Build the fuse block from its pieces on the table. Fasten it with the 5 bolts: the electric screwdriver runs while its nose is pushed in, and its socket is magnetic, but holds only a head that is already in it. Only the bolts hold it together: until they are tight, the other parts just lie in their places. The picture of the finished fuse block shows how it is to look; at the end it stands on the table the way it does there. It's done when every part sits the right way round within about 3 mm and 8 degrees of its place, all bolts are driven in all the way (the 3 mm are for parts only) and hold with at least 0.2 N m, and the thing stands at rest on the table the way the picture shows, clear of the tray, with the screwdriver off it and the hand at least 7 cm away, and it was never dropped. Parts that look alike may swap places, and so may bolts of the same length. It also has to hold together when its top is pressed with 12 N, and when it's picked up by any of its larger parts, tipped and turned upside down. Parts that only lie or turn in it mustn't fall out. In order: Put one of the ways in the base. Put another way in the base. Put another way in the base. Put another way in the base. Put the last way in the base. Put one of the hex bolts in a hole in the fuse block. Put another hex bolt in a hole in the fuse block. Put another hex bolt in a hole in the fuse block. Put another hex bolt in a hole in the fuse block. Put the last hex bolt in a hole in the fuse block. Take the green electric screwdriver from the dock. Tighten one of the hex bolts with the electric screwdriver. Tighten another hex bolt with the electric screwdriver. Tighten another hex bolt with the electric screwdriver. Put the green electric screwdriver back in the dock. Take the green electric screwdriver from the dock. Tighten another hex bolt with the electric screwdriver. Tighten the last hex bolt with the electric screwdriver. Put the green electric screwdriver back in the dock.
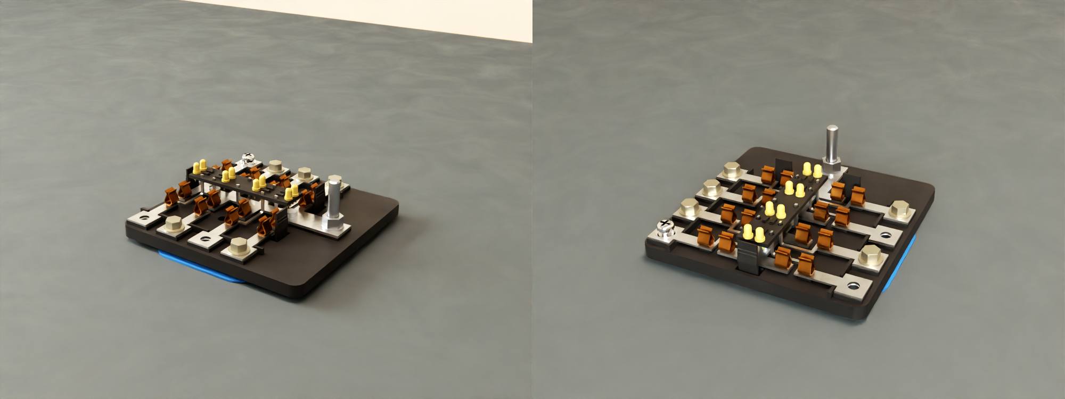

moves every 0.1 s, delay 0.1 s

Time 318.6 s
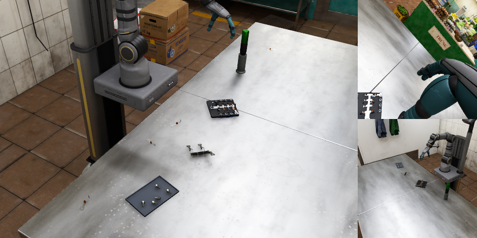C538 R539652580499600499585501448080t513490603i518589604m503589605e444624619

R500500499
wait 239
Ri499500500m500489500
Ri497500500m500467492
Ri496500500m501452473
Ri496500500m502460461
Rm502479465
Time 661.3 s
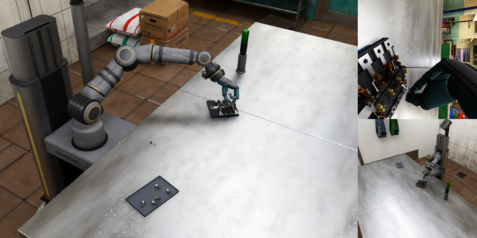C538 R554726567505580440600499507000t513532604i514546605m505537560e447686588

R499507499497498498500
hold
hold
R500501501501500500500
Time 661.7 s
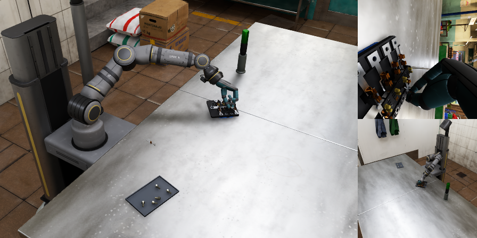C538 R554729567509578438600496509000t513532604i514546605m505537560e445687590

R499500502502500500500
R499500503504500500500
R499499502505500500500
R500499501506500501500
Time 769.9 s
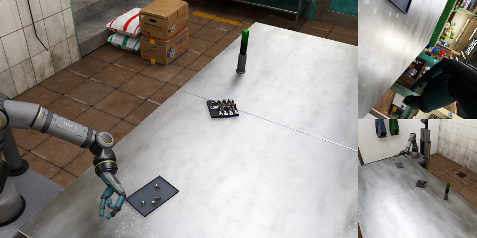C538 R451717418463545419591500459005t513527605i513552605m506537562e373658457

R521490514520524487500
R525494517524529483500
R526496518525531480500
R526497518524532477500
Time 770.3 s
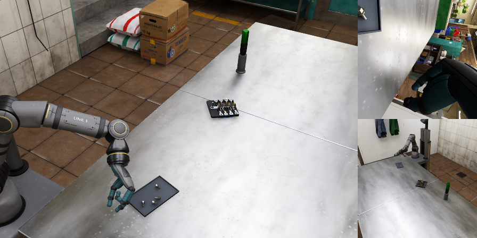C538 R458715425452570447574500433008t513524605i513554605m506537562e383662457

R525497519521531475500
R524497519519531474500
R523498519517532472500
R523502519515532471500
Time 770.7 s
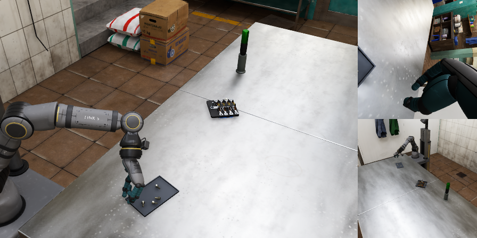C538 R466715433463591482546501411008t513524605i513554605m506537562e390666457

R522508520512532469500
R521515520509531470500
R519521520506529471500
R516525517504524475500
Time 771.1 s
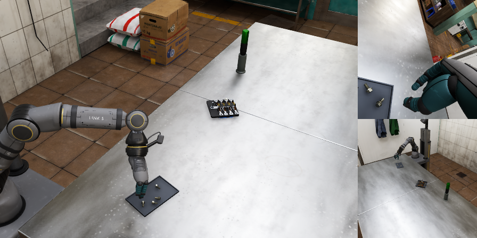C538 R474719440493600502512502401008t513524605i513554605m506537562e393668458

R512527512502518481500
R507525507502511488500
R503521503501506494500
R501515501
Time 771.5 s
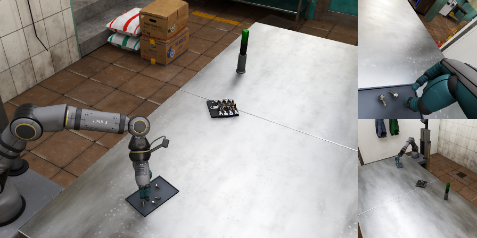C538 R478727443511599504496504400008t513524605i513554605m506537562e393669460

R500508500500501499500
hold
hold
hold
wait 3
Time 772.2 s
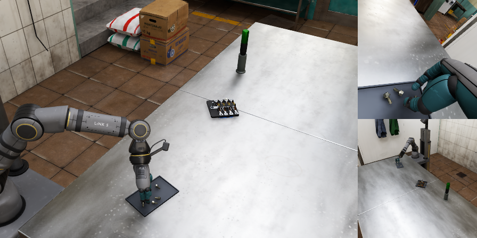C538 R478729444511599503495504400008t513524605i513554605m506537562e394669460

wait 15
R500500499
R502501499
R504502498
R505503498
R505504497
R504505497
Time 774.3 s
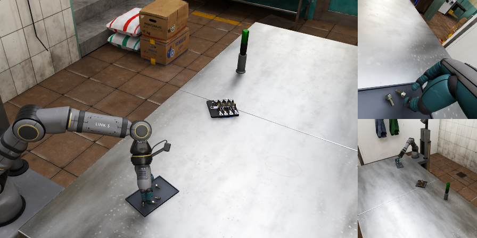C538 R479730443511599503495504400008t513524605i513554605m506537562e395671460

R504504498
R503505498
R501505499
R500506499
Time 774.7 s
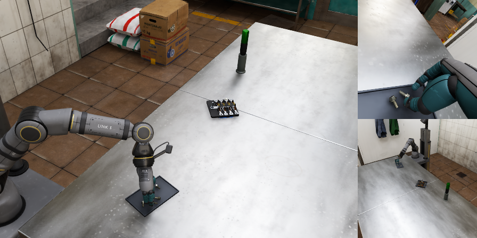C538 R480732443511599503495504400008t513524605i513554605m506537562e396672460

R500505499
R500503499
R500501498
R500499497
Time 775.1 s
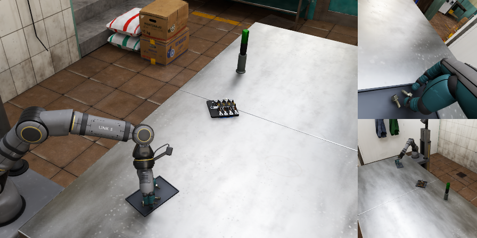C538 R481734443511599503495504400008t513524605i513554605m506537562e397672460

R500497496
R500497496
R500497496
R499498499500496500500
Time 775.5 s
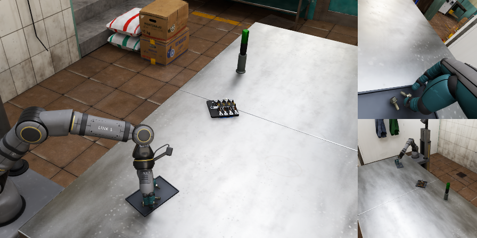C538 R481733442511599503495504400008t513524605i513554605m506537562e396672460

R499500501500493500500
R498501502500491500500
R499502502500492500500
R499502501500494500500
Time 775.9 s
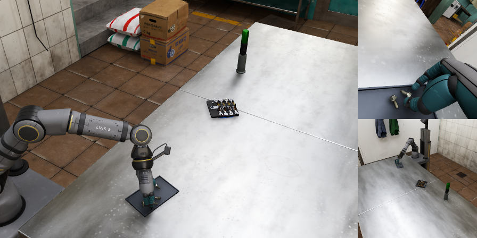C538 R480733442511599504503504400008t513524605i513554605m506537562e395670459

hold
R499503500
R500502499
R500502499
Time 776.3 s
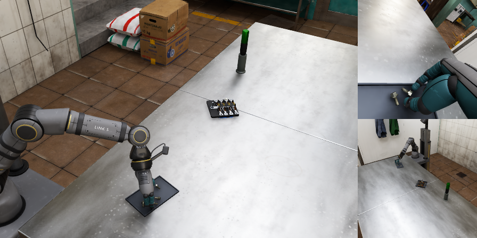C538 R480734443511599504506504400008t513524605i513554605m506537562e394670459

R500500499
hold
Ri499501501
hold
hold
hold
hold
hold
hold
hold
Ri500502500
hold
hold
hold
hold
Ri499502500
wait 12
Ri500502501
Rt500504500i500499501
Rt500506500i500496500
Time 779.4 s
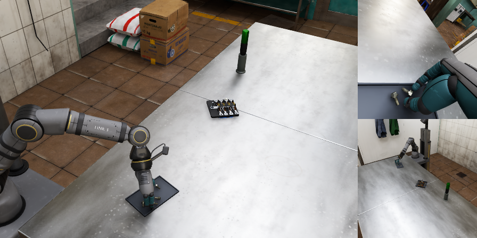C538 R480734443511599504506504400008t513524605i513554605m506537562e394670459

R500500499i501495500
Rt500505500i501493500
Rt500505500
Rt500505500i501494500
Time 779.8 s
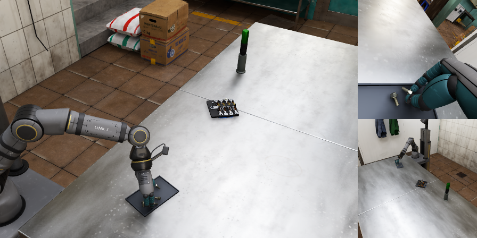C538 R480734443511599504506504400000t513530605i513549606m506537562e394670459

Rt500502499i500496499
Rm500500499
hold
Rm500500498
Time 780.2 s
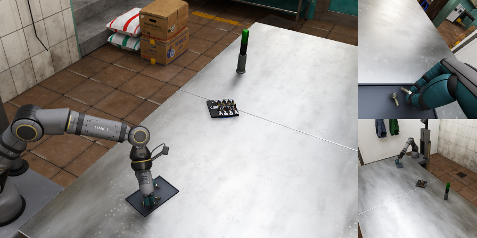C538 R480734443511599504506504400000t512530605i513548606m506537561e394670459

hold
hold
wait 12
Rt500501500i500499500
Rt500501500i500499500
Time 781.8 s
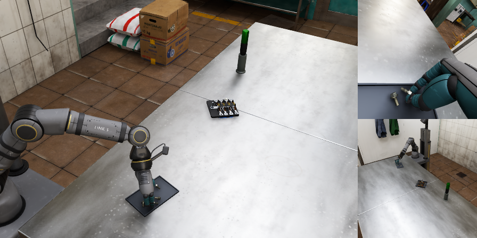C538 R480734443511599504506504400000t512530605i513548606m506537560e394670459

Rt500499500i500501500
Rt500498500i500502500
Rt500497500i500503500
Rt500497500i499504500
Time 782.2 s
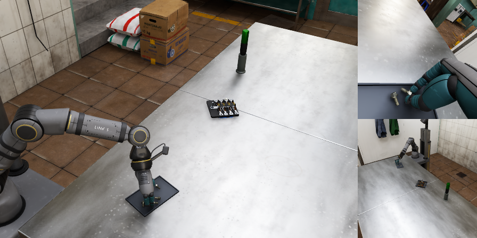C538 R480734443511599504506504400002t512528605i513548606m506537560e394670459

Rt500496500i499508500m500500501
Ri499508499
Ri499508499m500500502
hold
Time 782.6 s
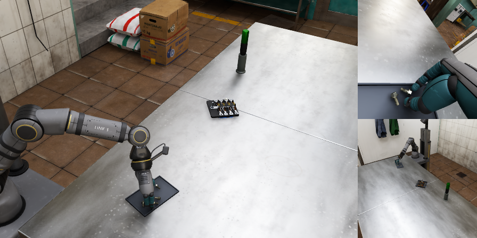C538 R480734443511599504506504400008t512525605i513554605m506537561e394670459

hold
hold
Ri500502501
hold
hold
Ri500501501
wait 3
Ri500501501
hold
hold
Ri500501500
hold
hold
Ri500501500
hold
R500500500500497500500
R501499500500494500500
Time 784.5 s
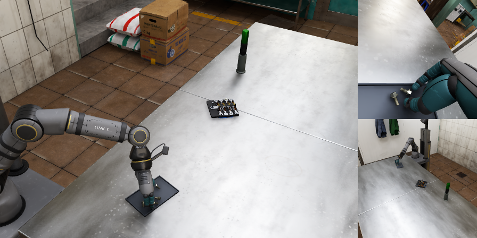C538 R480734443511599504506504400009t512524605i513554605m506537562e394670459

R501499500500491500500i500501500
R501498500501490500500i499500500
R501499500501492500500
R501500500501494500500
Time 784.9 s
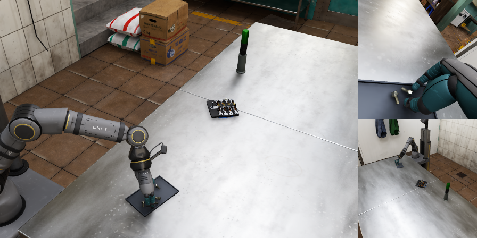C538 R481734443510599505514504401009t512524605i513554605m506537562e393668459

R501502499i500500499
R500503499i500500499
R500503499i500501500
R500499499
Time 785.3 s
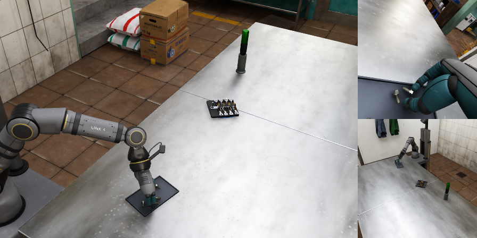C538 R481734443510599506519504402008t512524605i513553604m506537562e392668458

hold
Rt501501499
Rt501500500i500502501
hold
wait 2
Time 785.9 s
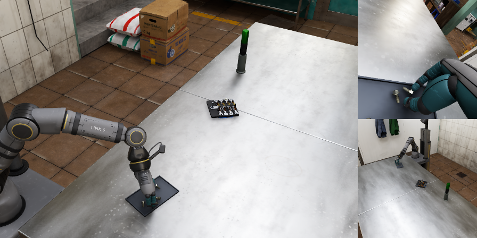C538 R481734443510599506519504402008t513524605i513553605m506537562e392668458

R500500499
Ri499503501
hold
hold
hold
hold
Ri500503500
hold
hold
hold
hold
Ri499504500
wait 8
Rt500505500i500499501
Rt499506500i500497501
hold
Rt500506500i501494500
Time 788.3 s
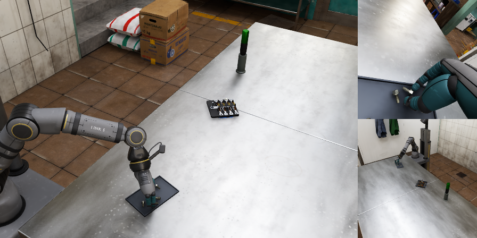C538 R481734443510599506519504402004t513528605i513552606m506537562e392668458

Rt500506500i501493500
Rt500506500i501493500
Rt500503499i500496499
Ri501497498m500500499
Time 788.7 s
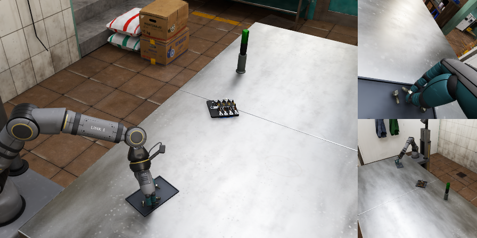C538 R481734443510599506519504402000t512531606i513549607m506537562e392668458

hold
Rm500500498
Rt501503499
Ri500498499
